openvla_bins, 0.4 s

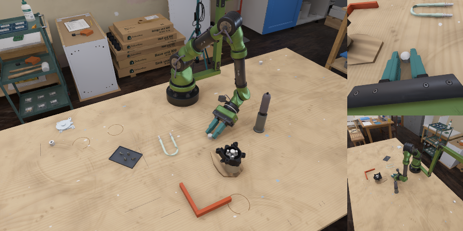R 163 77 1074, -62 78 -10, -67 -46 59, 25. Camera 783, -4 -76 -65

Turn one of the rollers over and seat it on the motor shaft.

128 128 128 129 128 129 90
